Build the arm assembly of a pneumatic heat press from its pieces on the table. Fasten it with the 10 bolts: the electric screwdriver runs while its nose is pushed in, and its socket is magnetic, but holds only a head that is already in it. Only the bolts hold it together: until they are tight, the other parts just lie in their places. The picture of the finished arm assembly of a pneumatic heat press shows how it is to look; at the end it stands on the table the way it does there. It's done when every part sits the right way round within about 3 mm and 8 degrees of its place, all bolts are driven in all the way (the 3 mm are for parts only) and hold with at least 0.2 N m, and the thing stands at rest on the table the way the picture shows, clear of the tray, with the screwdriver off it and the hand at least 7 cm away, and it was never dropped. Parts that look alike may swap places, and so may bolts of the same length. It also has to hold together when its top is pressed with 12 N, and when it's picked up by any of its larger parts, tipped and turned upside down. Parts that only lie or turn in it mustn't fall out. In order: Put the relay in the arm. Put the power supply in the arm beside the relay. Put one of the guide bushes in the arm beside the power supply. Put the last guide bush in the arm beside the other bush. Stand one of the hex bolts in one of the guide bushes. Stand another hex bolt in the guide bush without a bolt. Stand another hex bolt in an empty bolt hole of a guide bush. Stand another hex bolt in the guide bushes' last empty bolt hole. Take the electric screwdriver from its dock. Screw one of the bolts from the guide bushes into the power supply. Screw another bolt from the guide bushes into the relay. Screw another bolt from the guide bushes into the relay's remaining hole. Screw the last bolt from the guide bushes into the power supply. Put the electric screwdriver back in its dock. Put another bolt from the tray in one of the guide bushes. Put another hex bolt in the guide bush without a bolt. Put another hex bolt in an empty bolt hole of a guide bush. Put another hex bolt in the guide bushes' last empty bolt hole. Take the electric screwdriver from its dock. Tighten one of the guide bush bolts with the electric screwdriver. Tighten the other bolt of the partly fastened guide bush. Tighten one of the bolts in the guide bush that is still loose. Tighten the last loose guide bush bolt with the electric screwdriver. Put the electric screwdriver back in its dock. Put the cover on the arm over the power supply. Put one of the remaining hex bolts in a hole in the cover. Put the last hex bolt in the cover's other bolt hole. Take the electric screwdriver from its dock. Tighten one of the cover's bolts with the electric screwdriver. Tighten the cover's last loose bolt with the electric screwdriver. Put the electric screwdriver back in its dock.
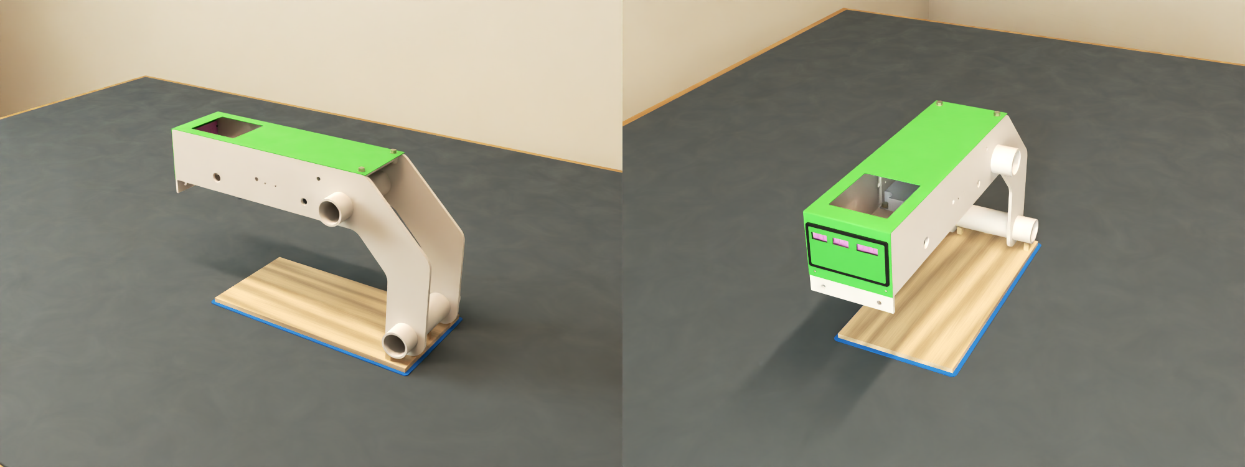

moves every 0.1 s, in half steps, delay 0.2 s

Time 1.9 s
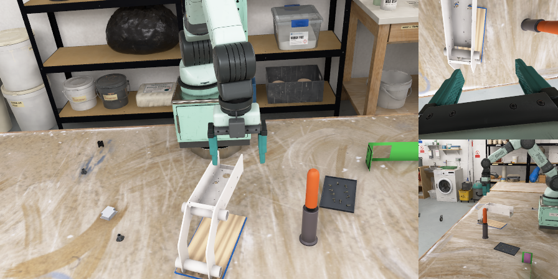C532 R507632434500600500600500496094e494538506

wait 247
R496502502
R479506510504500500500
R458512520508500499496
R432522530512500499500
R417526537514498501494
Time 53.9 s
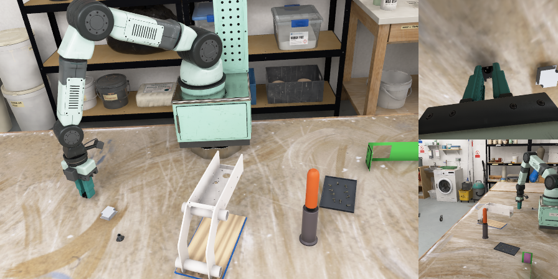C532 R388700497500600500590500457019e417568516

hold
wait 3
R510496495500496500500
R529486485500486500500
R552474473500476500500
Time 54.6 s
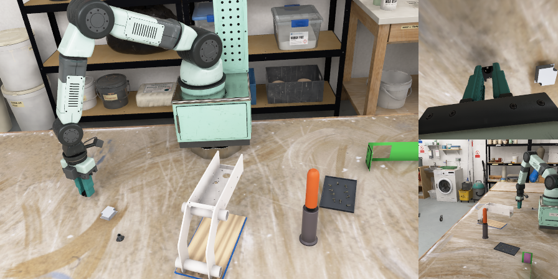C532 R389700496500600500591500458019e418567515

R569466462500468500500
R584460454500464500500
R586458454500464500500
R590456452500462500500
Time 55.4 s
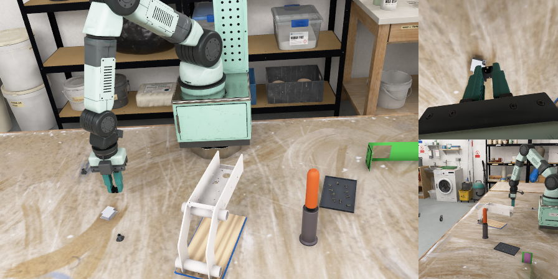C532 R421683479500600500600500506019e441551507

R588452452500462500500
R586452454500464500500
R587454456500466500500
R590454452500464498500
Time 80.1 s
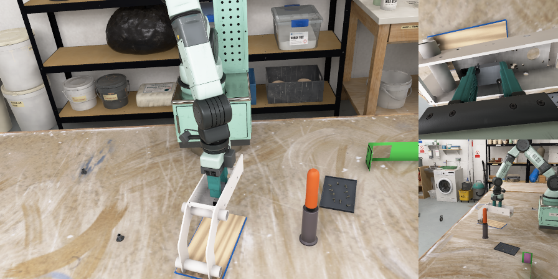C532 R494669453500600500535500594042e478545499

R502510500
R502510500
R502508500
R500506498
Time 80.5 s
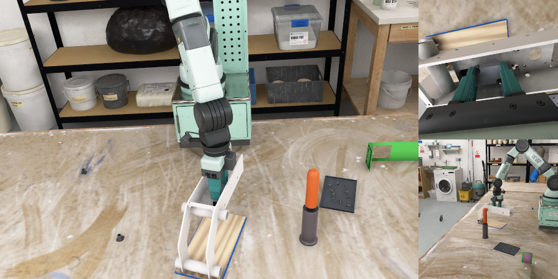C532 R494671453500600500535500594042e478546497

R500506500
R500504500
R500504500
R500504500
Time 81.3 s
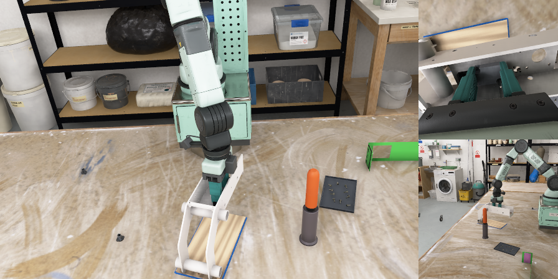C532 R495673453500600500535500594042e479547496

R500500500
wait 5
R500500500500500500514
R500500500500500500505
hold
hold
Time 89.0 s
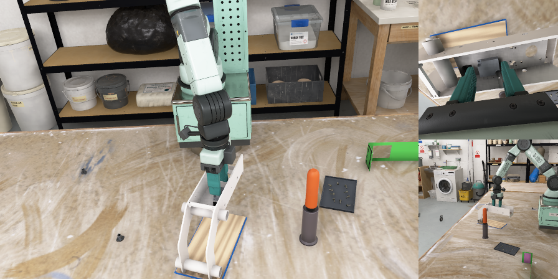C532 R494666453500600500535500594047e477543500

R494448501498502498500
R490424501498508496500
R478416500497520494500
R452440500497536492500
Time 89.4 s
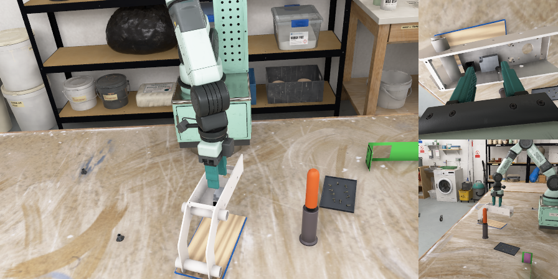C532 R493656453502600499537500593047e476537507

R430474502497548494500
R416512503500550500500
R412540506504546504503
R414556505506540503500
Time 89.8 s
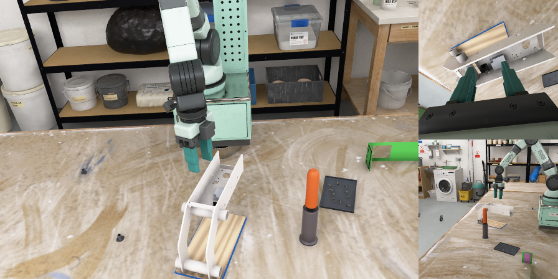C532 R479649453504600496564500576047e471533514

R416562503504540504500
R420564503500538502497
R422564503496536500500
R424566501490534497500
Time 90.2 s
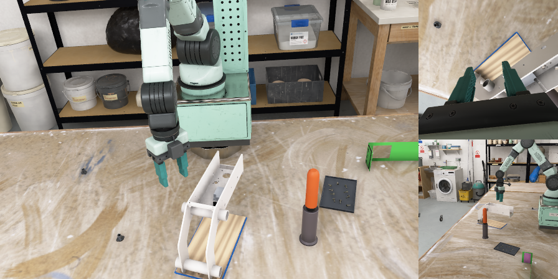C532 R461662454502600498584500554050e465540507

R424570499481534494500
R423566497473534490500
R425562494467536491500
R421560493461538491500
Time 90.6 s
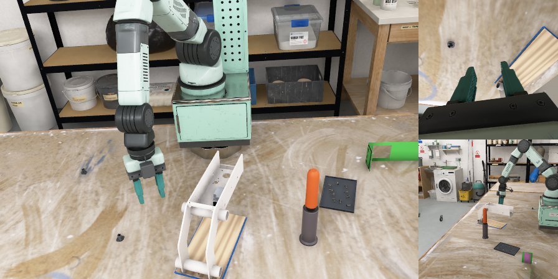C532 R445676454504599485595500531045e450548504

R419558493459536494500
R421552493461536495503
R433548494468532499500
R459544496480520500500
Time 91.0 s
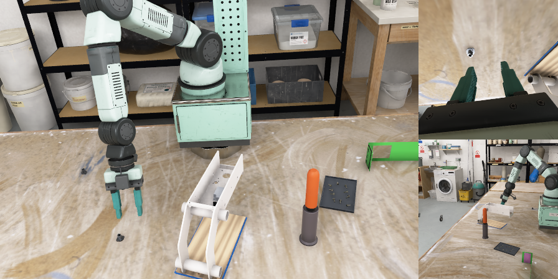C532 R428689453501591458600500503045e426561511

R484538497492508501496
R496526498
R500516498
R500508498
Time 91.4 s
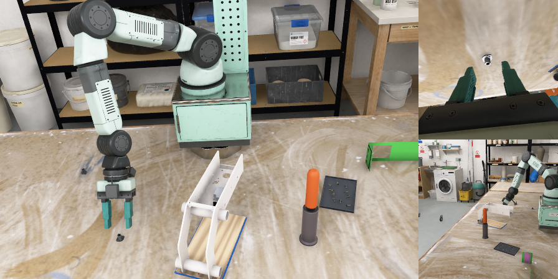C532 R422697452497587450600500494044e418571512

R502504500
hold
hold
hold
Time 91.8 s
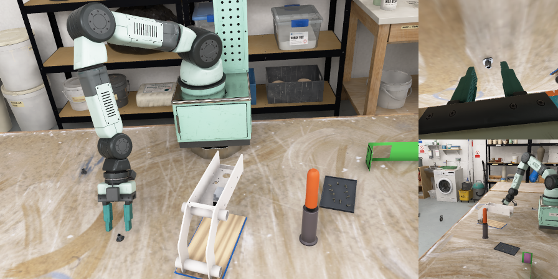C532 R422698452497587450600500494044e418572512

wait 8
R500502500500498500480
R500504500500496500500
R500508500500496500500
R500510500
R500510500
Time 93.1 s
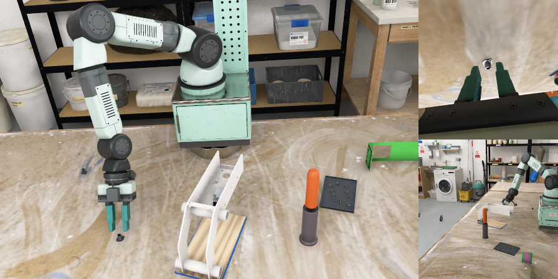C532 R422699452498587450600500496024e417573512

R498510500
R500510500
R500510500
R500508500
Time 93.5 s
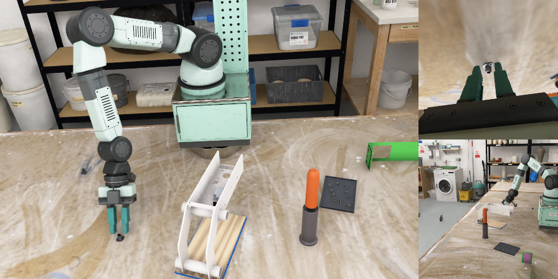C532 R422701452498587450600500496024e416575511

R500506500
R500506500
R500506500
R500504500
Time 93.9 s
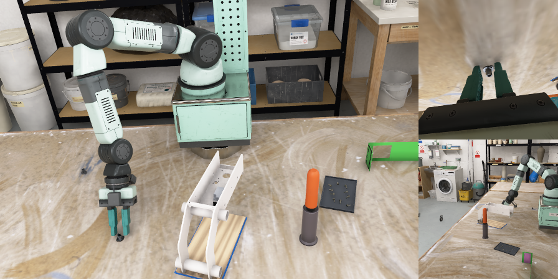C532 R422703452498587450600500496024e416576511

R500500500
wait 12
R500500500500500500476
hold
hold
hold
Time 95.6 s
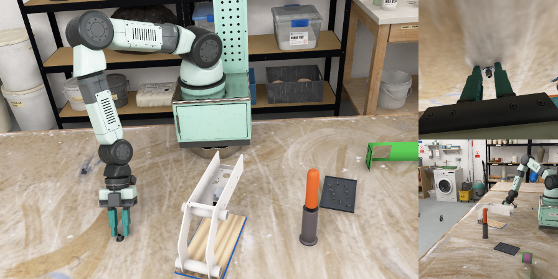C532 R422703452498587450600500496011e416576511

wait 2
R500496500
R500486500
R500480500
R500480500
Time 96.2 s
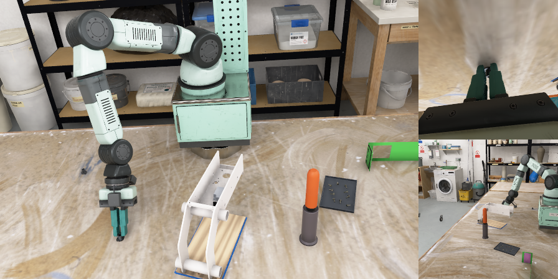C532 R422702452498587450600500496011e416575511

R500486500
R500492500
hold
hold
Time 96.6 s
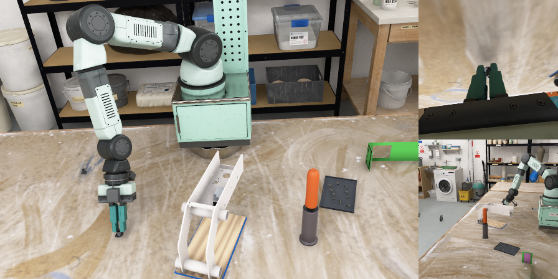C532 R422699452498587450600500496011e417572512

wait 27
R497492506508512497500
R493484515520530496500
R492480523530544495500
R490482529535548491500
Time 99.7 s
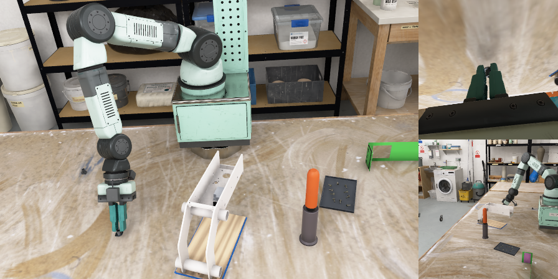C532 R422698453496589454599499490011e423568509

R489486533535552487500
R489488537535554485500
R490494541533552483500
R490496541530552479500
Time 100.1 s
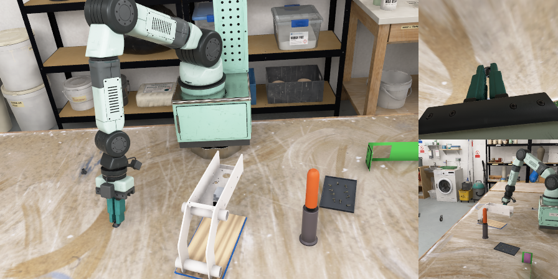C532 R420695460492598480589498455011e442561497

R492500543528552475500
R494502543526552472500
R494502541523552470500
R494504541519552468500
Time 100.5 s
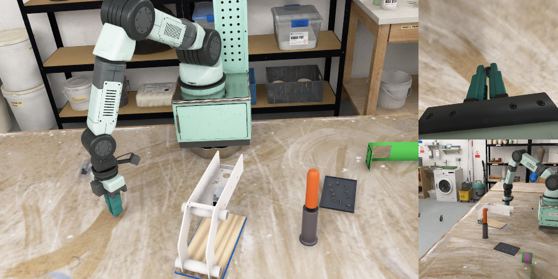C532 R418694469505600502565499424011e446565492

R494504541517552466500
R493504539513552465500
R493502537509552463500
R493502535505552463500
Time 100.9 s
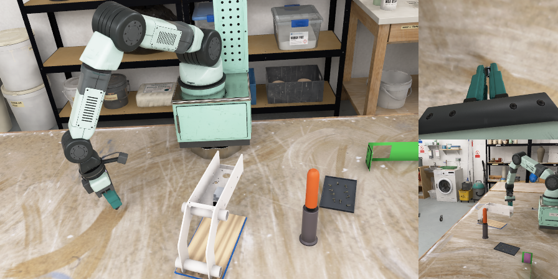C532 R417694477531595510531499405011e436572495

R493502535501552464500
R491502533497552462500
R491500531495552462500
R489500531491552463500
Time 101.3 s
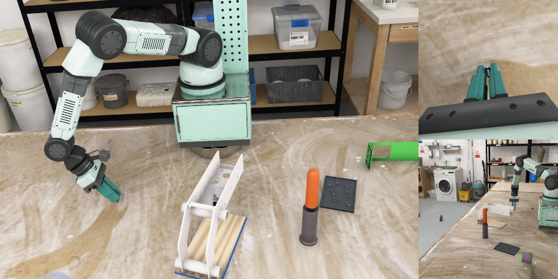C532 R415695485556582495493499400011e420578505

R488498527487552465500
R486498527485552467500
R484496525481552468500
R484496523479552470500
